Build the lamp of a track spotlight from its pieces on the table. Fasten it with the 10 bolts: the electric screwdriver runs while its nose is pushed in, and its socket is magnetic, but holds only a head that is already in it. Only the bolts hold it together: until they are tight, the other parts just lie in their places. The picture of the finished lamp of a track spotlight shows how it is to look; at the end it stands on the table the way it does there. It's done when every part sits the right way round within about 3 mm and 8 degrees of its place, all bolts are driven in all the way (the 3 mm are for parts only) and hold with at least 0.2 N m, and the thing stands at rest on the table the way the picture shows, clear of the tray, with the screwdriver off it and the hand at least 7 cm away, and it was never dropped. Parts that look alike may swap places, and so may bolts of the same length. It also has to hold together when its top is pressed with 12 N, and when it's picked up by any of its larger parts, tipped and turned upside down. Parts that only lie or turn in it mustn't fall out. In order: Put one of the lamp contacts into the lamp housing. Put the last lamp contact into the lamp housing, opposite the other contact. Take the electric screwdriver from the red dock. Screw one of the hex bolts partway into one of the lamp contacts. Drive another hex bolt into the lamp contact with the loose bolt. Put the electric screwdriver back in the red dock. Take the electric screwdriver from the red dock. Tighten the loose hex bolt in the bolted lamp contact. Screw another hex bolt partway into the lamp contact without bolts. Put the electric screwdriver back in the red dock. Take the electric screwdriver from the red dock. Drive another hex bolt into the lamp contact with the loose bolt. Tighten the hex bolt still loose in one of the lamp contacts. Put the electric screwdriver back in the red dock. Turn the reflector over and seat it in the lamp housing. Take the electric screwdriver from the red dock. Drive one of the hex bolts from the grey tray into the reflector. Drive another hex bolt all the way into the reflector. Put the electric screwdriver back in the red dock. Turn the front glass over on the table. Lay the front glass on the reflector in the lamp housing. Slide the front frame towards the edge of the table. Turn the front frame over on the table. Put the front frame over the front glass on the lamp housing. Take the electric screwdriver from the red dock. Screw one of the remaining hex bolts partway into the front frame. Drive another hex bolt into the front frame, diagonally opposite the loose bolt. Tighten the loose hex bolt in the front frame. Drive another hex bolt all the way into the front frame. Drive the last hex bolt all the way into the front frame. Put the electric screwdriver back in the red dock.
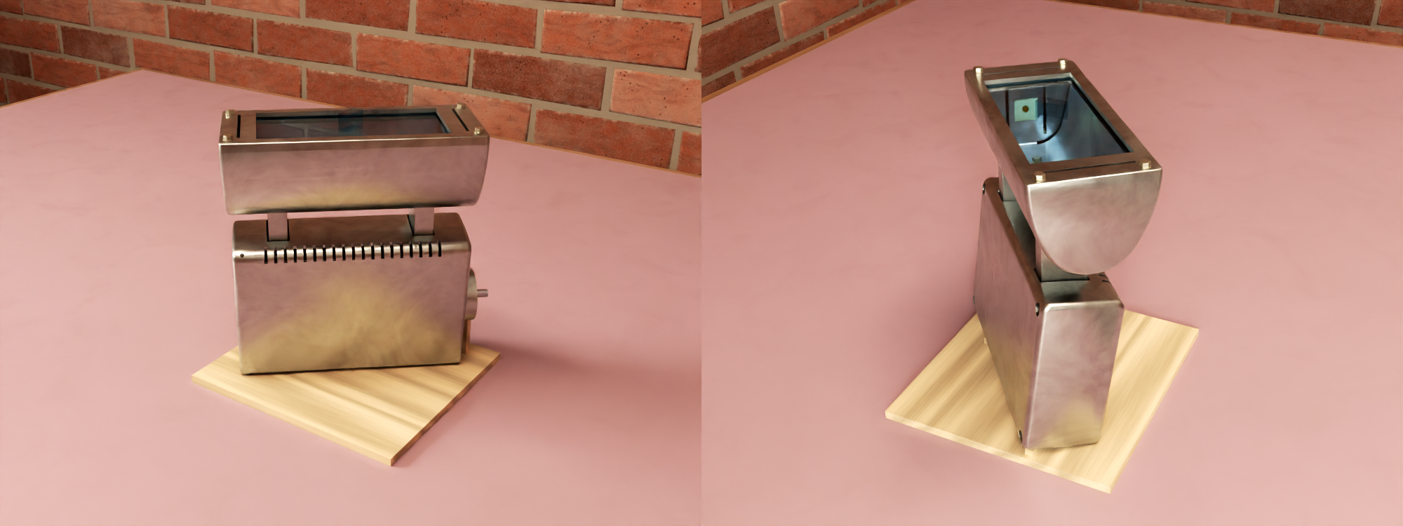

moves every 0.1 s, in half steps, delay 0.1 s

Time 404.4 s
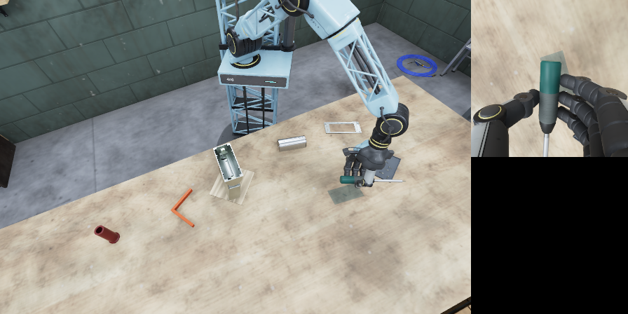C555 R594701358493598482520519596025t500475675i530523678m500523678r470522678e536561436

R426462479502546470500
R424462480505546470500
R426462485507546469500
R426464485510546469500
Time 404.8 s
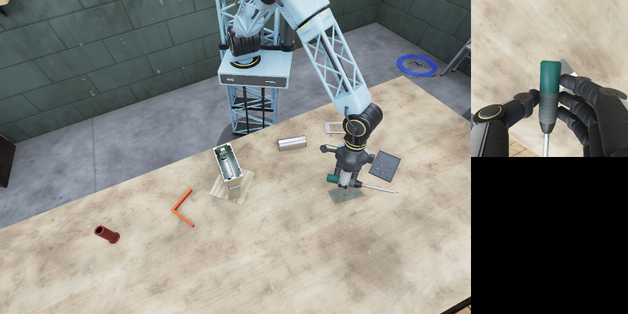C555 R578693355509598484555508583025t500475675i530523678m500523678r470522678e517553437

R425466487512544469500e412476508
R427466489512542469500r500488496
R428466490512540469500
R430466489515540469500
